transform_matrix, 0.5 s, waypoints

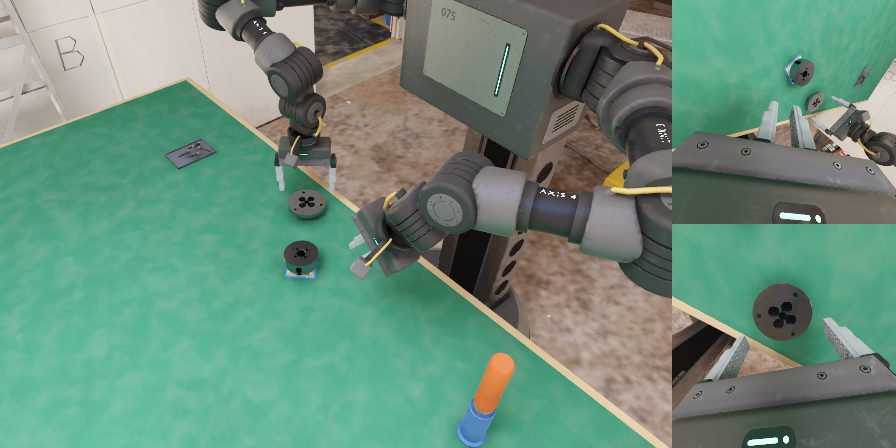R 385 -193 66, 0 0 -100, 77 -64 0, 104. L 487 115 178, 0 -57 -82, 0 -82 57, 18. Base. Camera 885 548 827, -44 -56 -71, -78 62 0
right matrix: 0.642 0.767 -0.003 0.385 0.767 -0.642 0.001 -0.193 -0.001 -0.003 -1.000 0.066; gripper: 0.104
left matrix: 1.000 0.001 -0.003 0.487 -0.001 -0.823 -0.568 0.115 -0.003 0.568 -0.823 0.178; gripper: 0.018
base: 0.000 0.000 0.000

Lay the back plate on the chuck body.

right matrix: 0.642 0.767 -0.001 0.394 0.767 -0.642 0.001 -0.182 0.000 -0.002 -1.000 0.018
left matrix: 1.000 0.000 -0.003 0.487 -0.002 -0.823 -0.569 0.115 -0.002 0.569 -0.823 0.178
